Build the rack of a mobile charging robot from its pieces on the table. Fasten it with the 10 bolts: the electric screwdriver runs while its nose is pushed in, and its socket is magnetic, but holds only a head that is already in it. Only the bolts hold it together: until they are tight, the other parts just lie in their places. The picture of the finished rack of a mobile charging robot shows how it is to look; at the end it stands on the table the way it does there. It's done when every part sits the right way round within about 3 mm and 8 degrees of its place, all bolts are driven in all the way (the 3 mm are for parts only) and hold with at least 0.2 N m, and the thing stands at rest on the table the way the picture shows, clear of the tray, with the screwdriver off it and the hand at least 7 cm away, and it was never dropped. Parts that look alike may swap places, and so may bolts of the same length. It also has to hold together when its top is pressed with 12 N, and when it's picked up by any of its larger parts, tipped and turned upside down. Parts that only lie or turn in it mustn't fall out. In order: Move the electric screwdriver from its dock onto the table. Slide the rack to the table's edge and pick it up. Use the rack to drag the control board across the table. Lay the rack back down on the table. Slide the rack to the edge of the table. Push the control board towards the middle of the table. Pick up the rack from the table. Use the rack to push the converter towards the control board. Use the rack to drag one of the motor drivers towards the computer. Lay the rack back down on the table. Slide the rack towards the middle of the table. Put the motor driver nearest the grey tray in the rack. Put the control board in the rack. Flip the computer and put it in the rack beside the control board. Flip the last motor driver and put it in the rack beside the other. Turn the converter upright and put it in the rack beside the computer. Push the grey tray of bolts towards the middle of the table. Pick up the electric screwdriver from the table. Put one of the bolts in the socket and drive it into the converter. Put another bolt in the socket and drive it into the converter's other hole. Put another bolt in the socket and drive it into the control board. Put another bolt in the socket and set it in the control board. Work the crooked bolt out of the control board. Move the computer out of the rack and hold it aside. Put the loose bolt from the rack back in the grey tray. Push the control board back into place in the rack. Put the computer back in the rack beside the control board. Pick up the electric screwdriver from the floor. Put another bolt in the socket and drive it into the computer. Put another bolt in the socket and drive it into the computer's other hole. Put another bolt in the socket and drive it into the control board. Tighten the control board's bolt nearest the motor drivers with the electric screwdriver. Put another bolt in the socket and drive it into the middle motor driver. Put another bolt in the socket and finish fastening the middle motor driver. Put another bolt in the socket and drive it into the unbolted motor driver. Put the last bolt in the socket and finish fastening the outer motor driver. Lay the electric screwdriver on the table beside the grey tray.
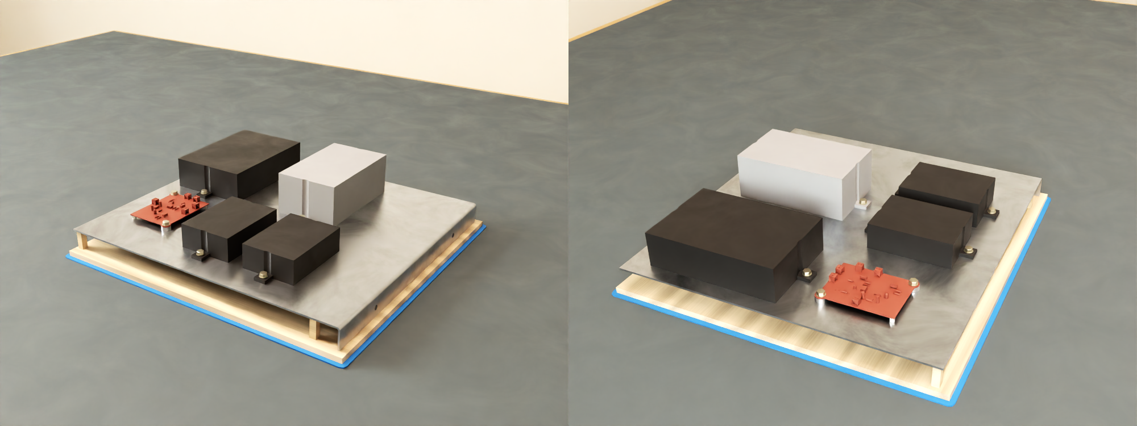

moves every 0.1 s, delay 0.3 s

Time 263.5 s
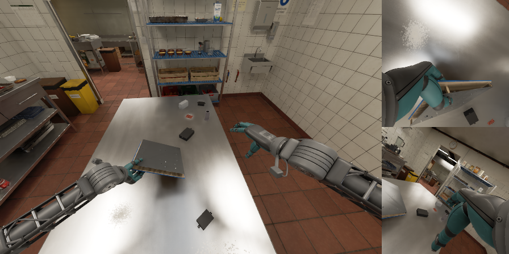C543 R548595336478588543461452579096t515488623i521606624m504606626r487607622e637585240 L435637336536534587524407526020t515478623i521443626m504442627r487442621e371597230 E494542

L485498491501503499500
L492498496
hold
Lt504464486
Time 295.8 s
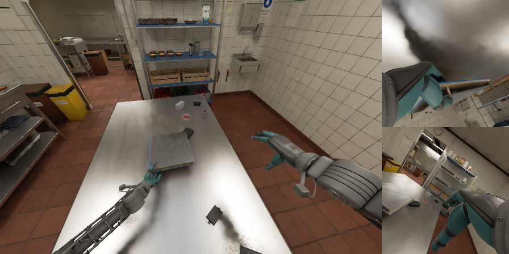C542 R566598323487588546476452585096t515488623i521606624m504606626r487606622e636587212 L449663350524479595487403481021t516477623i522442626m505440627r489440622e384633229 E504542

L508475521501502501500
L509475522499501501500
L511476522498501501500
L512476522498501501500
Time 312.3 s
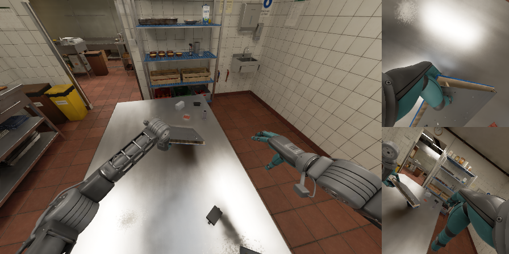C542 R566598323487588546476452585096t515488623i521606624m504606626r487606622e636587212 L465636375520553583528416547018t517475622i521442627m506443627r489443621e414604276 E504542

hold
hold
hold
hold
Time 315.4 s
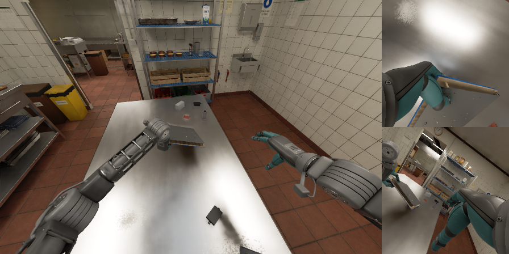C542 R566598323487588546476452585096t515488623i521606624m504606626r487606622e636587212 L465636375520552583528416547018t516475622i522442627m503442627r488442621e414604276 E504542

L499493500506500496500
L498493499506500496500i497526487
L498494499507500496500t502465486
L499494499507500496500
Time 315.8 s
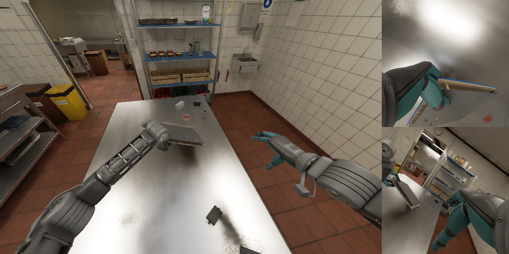C542 R566598323487588546476452585096t515488623i521606624m504606626r487607622e636587212 L465635375522545586524412540018t514476623i522443626m503443627r488442621e411606274 E504542

L499494500507499496500t503464486i497524488m502515493r500504499
L500493501507500496500
L499494501508500496500t505463485m501514493
L498495500508500496500i497522489r500505498
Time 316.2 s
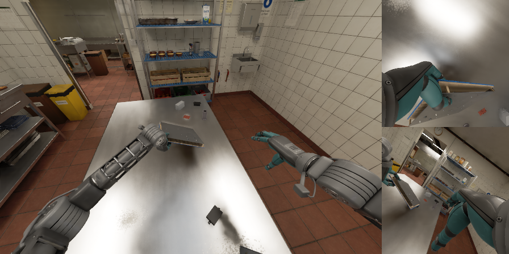C542 R566598323486588546476452585096t515488623i521606624m504606626r487606622e636587212 L464633375524538589520408534019t513478623i522445626m503443626r488442621e407608272 E504542

L499497500508499496500
L500497500509499495500e497508494
L500499500509499495500t507463485r500505499
L499502498509499494500
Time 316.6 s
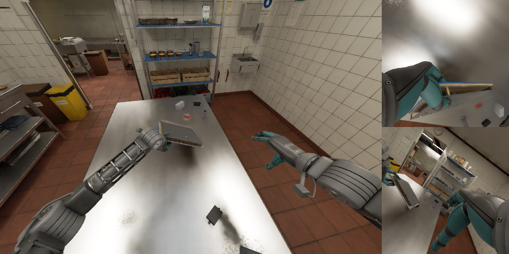C542 R566598323486588546476452585096t515488623i521606624m504606626r487607622e636587212 L464632375526531592516405528020t512478623i522445626m505442626r488441621e404610270 E504542

L497505497509498495500
L497505497510498495500t508463485
L498506497510498494500
L499506497510498494500t508463485r501505498
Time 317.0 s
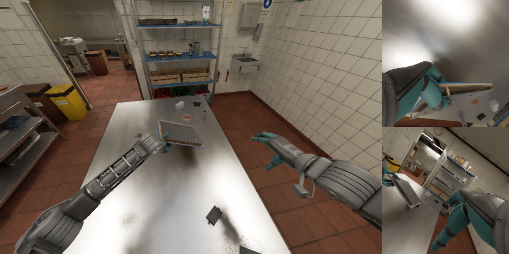C542 R565599323486588546476452584096t515488623i521606624m504606626r487606622e635587213 L462634374524524594512403521020t512478623i521445626m505442626r488441621e402613267 E504542

L498506496510498494500t508463485
L498506497510498495500
L498507497510499495500t509463485m500515494r500504499
L498507497510499495500
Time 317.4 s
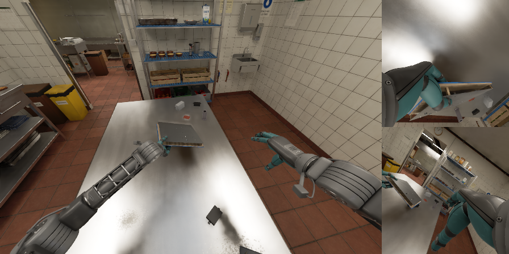C542 R566599323487588546476452585096t515488623i521606624m504606626r487606622e636587212 L463638372523515596507401513020t512478623i521445626m505442626r488441621e399617263 E504542

L498507497510498494500
L498506497510498494500
L498506497510498495500t509463485
L498506498510498495500
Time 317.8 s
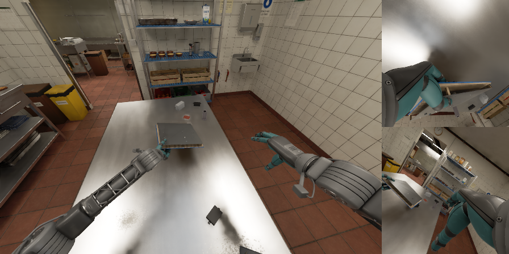C542 R566599323487588546476452585096t515488623i521606624m504606626r487606622e636587212 L462641370521506598502400506020t513478623i521444626m504442626r488441621e397621259 E504542

L498506498510498495500
L498504498510499495500
L499501499t509463485
L500498501506500497500
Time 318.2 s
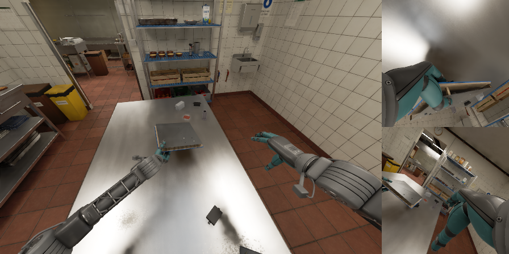C542 R566599323487588546476452585096t515488623i521606624m504606626r487606622e636587212 L461645368518497598498400498020t513478623i521444626m504442626r488441621e396624255 E504542

hold
Lt510462485
hold
hold
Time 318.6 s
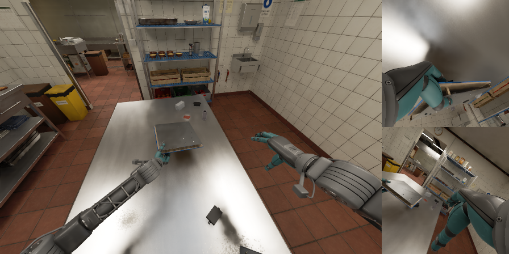C542 R566599323487588546476452585096t515488623i521606624m504606626r487606622e636587212 L460646367518493598496400494020t514478623i521444626m504442626r488441621e395626252 E504542

hold
Li498524488
Lt509462484r500503499
hold
Lm501515494
hold
Lt510462484
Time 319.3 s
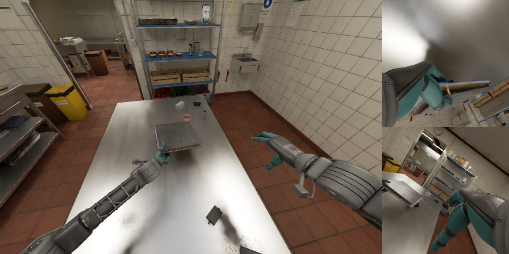C542 R566599323487588546476452585096t515488623i521606624m504606626r487606622e636587212 L460646367518493598496400494020t514478623i521444626m504442626r488441621e395626252 E504542

L499497502
hold
hold
L500497502
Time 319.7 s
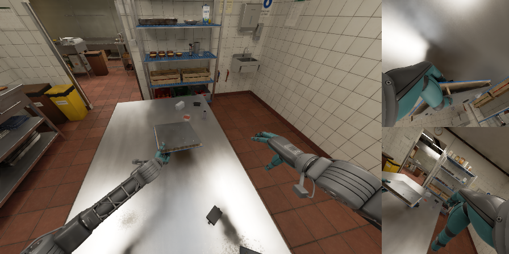C542 R566599323487588546476452585096t515488623i521606624m504606626r487606622e636587212 L460646367518493598496400494020t515478623i521444626m504442626r488441621e395626252 E504542

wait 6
Lm500514494
hold
hold
hold
hold
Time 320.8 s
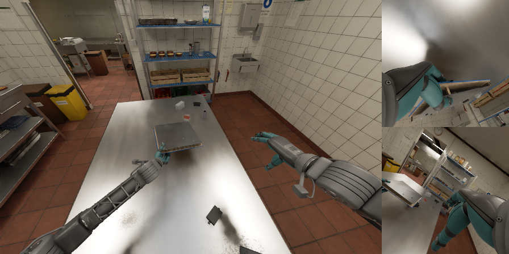C542 R566599323487588546476452585096t515488623i521606624m504606626r487606622e636587212 L460646367518493598496400494020t515478623i521443626m504442626r488441621e395626252 E504542

hold
Lt509463484
hold
Lr500502500
hold
hold
Lr500503499
hold
hold
hold
Lt508463484
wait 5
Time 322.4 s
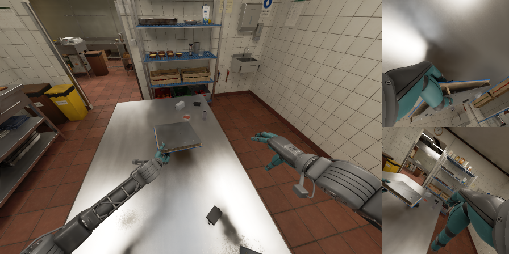C542 R566599323487588546476452585096t515488623i521606624m504606626r487606622e636587212 L460646367518493598496400494020t515478623i521443626m504441626r488441621e395626252 E504542

hold
hold
hold
hold
Lm501514495
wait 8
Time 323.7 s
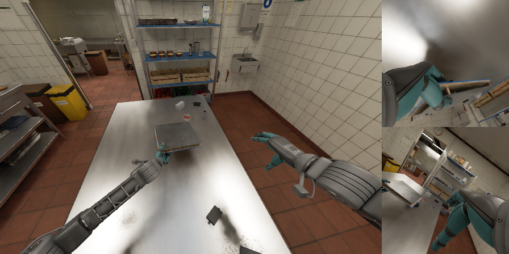C542 R566599323487588546476452585096t515488623i521606624m504606626r487606622e636587212 L460646367518493598496400494020t515478623i521443626m504441626r487441621e395626252 E504542

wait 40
L498497499
L495497492
L492497486
L490498482
L489498481
L490497480
L491497481
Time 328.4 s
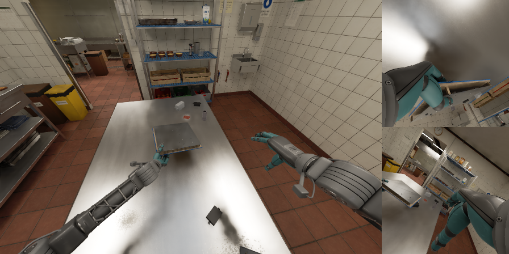C542 R566599323486588546476452585096t515488623i521606624m504606626r487607622e636587212 L459646364518493598496400494020t515478623i521443626m504441626r487441621e392626250 E504542

L492497484
L494497490
L497497497
hold
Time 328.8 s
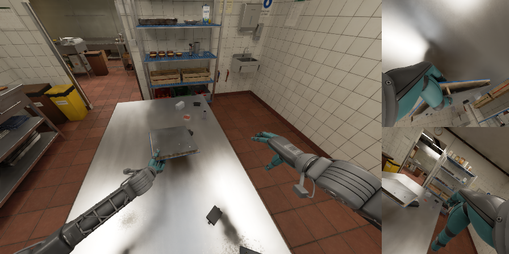C542 R566599323486588546476452585096t515488623i521606624m504606626r487606622e636587212 L455646355518493598496400494020t515478623i521443626m504441626r487441621e386626244 E504542

hold
hold
hold
hold
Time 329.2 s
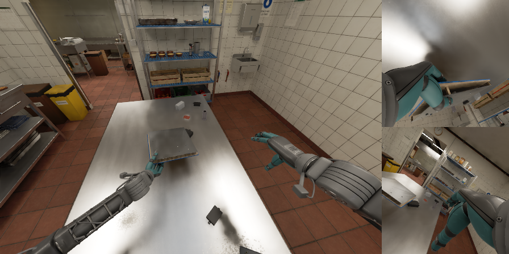C542 R566599323487588546476452585096t515488623i521606624m504606626r487606622e636587212 L453647352518493598496400494020t515478623i521443626m504441626r487441621e383625241 E504542

hold
B500500499
B500501492
B499502479
L500496502 B498504464
L501497501505500498500 B498505451
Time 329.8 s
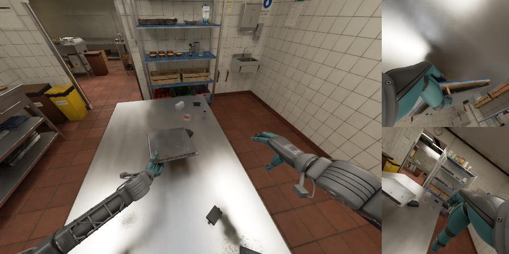C542 R566599322487588546476452585096t515488623i521606624m504606626r487606622e636587212 L453647352518493598496400494020t515478623i521443626m504441626r487441621e383625241 E504542

B498507440
B498508431
B497509425
L500496502506500499500 B496508422
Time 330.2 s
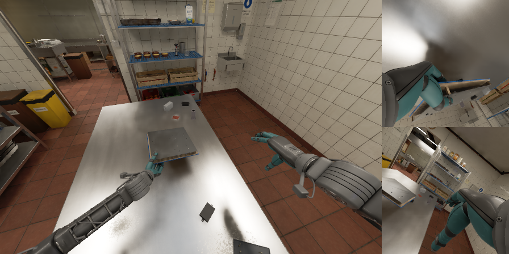C542 R572599324487588546477452585096t515488623i521606624m504606626r487606622e640588216 L459647354518493598496400494020t515477623i521443626m504441627r487441621e388626242 E504542

L500497501 B495508421
B495507424
B495507430
L499496502505500499500 B496506439
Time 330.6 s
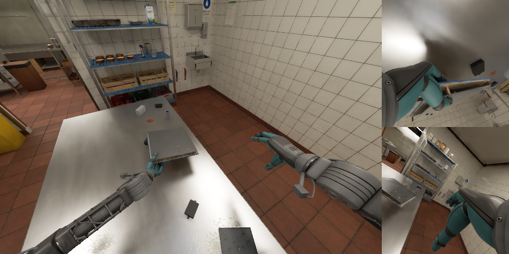C542 R569601321488588546478452585096t515488623i521606624m504606626r487606622e636589213 L457648353520492598496400493020t515477623i521443626m504441627r487441621e384628241 E504542

B496505450
L499497502505500499500 B497503462
B498502476
L499497502504500499500
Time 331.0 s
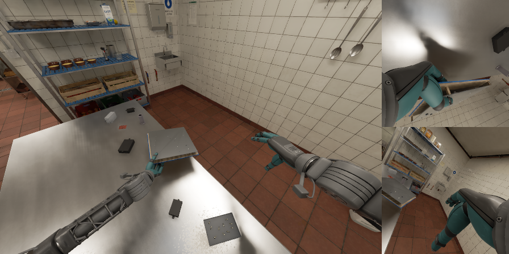C542 R572598324486588546476452584096t515488623i521606624m504606626r487606622e642586216 L459646352517492598497400493020t515477623i521443626m504441627r487441621e389625240 E504542

hold
L498496503
hold
L501497501505500497500i498526488
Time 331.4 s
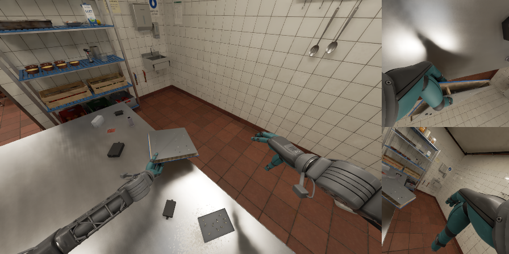C542 R568598324486588546475452584096t515488623i521606624m504606626r487606622e639586214 L455646352517493598498400493020t515477623i521443626m504441627r487441621e386625241 E504542

L501497502505500496500
hold
hold
Lt507463484
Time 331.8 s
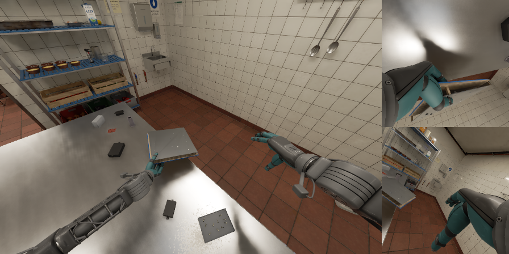C542 R568598324486588546475452584096t515488623i521606624m504606626r487606622e639587215 L455646352517493598498400493020t515477623i521443626m504441627r487441621e386625241 E504542

hold
L500498501
Li499526488
hold
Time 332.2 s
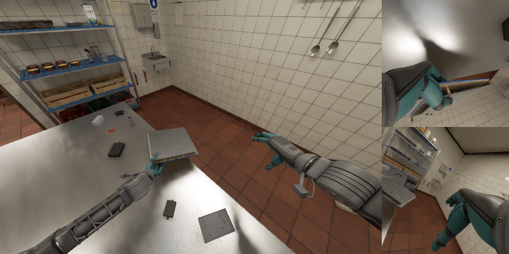C542 R568598324486588546475452584096t515488623i521606624m504606626r487606622e639587214 L455646352516493598497400493020t515477623i521442626m504441627r487441621e386625241 E504542

hold
Lr500503500
Li500525488
hold
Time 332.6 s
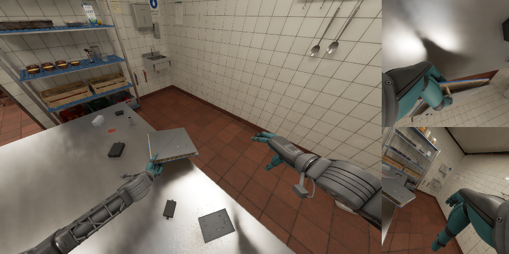C542 R568598324486588546475452584096t515488623i521606624m504606626r487607622e639587215 L455646352517493598497400493020t515477623i520442626m504441627r487441621e386625240 E504542

Lr501504499
hold
Li500525489
Lr500504499
hold
Li499526488
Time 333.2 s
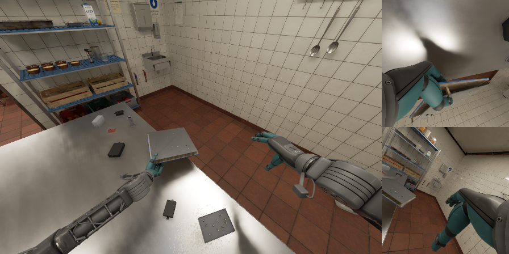C542 R568598324486588546475452584096t515488623i521606624m504606626r487606622e639587214 L455646352517493598497400493020t515477623i519442626m504441627r488441622e386625240 E504542

hold
hold
hold
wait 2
Lr501505499
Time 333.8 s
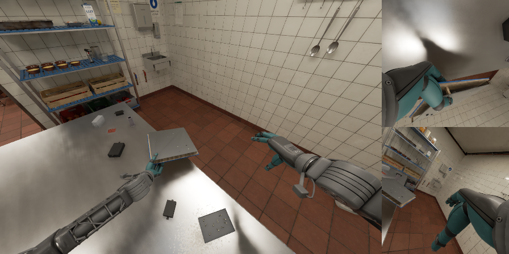C542 R568598324486588546475452584096t515488623i521606624m504606626r487606622e639587214 L455646352517493598497400493020t515477623i520442626m504441627r487441622e386625240 E504542

hold
hold
Lt506463484r500505498
hold
hold
Li499525489
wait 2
Li498526488
Lt507463485
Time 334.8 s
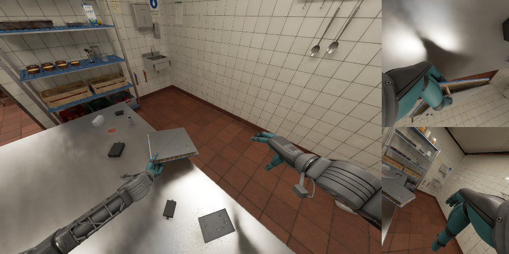C542 R568598324486588546475452584096t515488623i521606624m504606626r487606622e639587214 L455646352517493598497400493020t515477623i521442626m504441627r487441622e386625240 E504542

hold
Li499525489
hold
Li499525488
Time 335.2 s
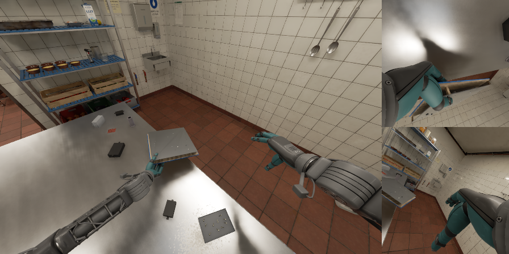C542 R568598324486588546475452584096t515488623i521606624m504606626r487607622e639587214 L455646352517493598497400493020t515477623i520442626m504441627r487441622e386625240 E504542

Li499526488
hold
hold
Li499525489
Lt506463485
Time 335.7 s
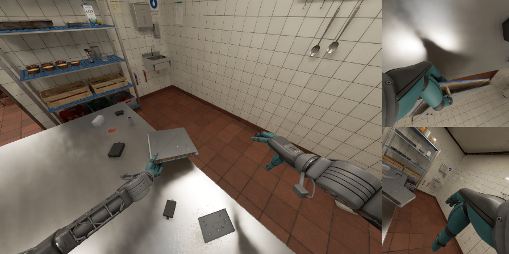C542 R568598324486588546475452584096t515488623i521606624m504606626r487606622e639587214 L455646352517493598497400493020t515477623i520442626m504441627r487441622e386625240 E504542

Li499525488
Li497526488 E501500
Lm501514495 E515497
Li498525488 E542493
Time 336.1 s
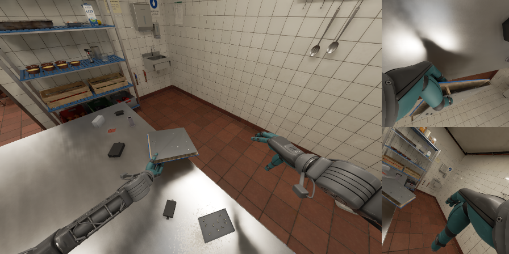C542 R568598324486588546475452584096t515488623i521606624m504606626r487606622e639587214 L455646352517493598497400493020t515477623i522443626m504441627r487441622e386625240 E504542

E577487
E606482
E620480
E615481
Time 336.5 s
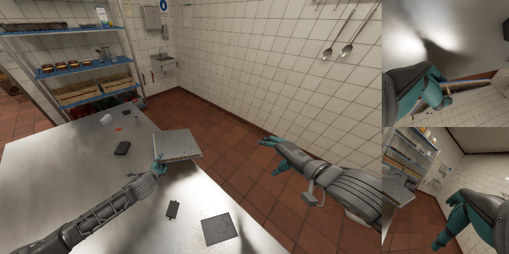C542 R572604321489588546480452586096t515488623i521606624m504606626r487606622e637592207 L461652355522493597496400493020t515477623i522442626m505441627r487440622e386631247 E509541

E591485
hold
hold
hold
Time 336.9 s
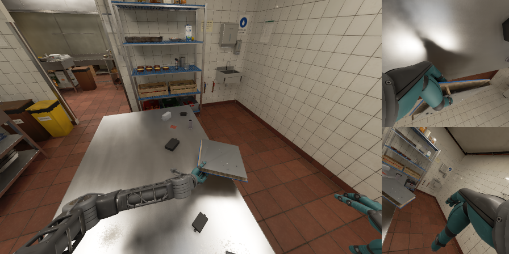C537 R607602280510588547518452586096t515488623i521606624m504606626r487606622e617590149 L521650358562493578494400496020t515477623i521442626m505441627r487440622e407628293 E536537

hold
Lt507463484
Lr501506498
hold
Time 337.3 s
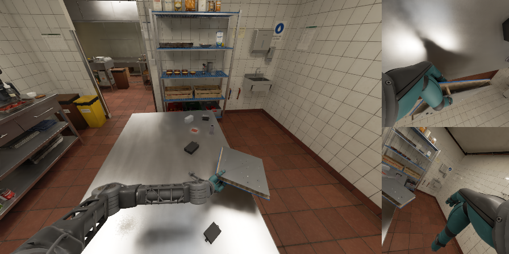C535 R610602257519588544535452580096t515488623i521606624m504606626r487606622e594590127 L542650351576493564493400497020t515477623i521442626m505441627r487440622e418628311 E543535

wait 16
Lt507464484
hold
hold
Lt507464485
Lr501507498
hold
hold
Lr500507497
Lm499513495
hold
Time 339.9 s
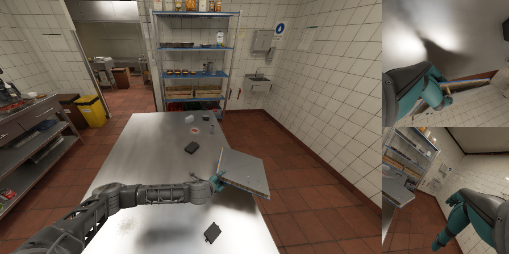C535 R610602257519588544536452580096t515488623i521606624m504606626r487606622e594590127 L542650351576493564493400497020t515477623i521442626m505441627r488441622e418628311 E543535

Lr501506498
Lm501514495
Lm501514495
L498497504
L493498508502499495500
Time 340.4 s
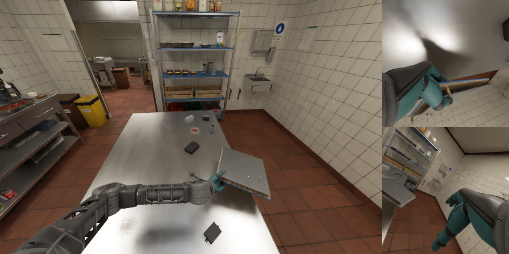C535 R610602257519588544536452580096t515488623i521606624m504606626r487606622e594590127 L542650351576493564493400497020t515477623i521442626m504441627r487441621e418628311 E543535

L486499512503498495500
L480500515503497495500
L476501516503497495500
L475501516502497495500
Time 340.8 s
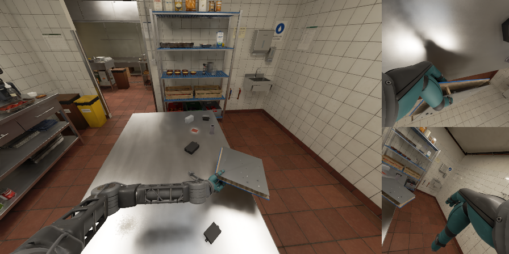C535 R611602257519588544536452580096t515488623i521606624m504606626r487607622e594590127 L541650352576493564493400497020t515477623i521442626m505441627r487441622e417628311 E543535

L476500517503497495500
L476500518503496495500
L476501518503496495500
L475501518503497496500
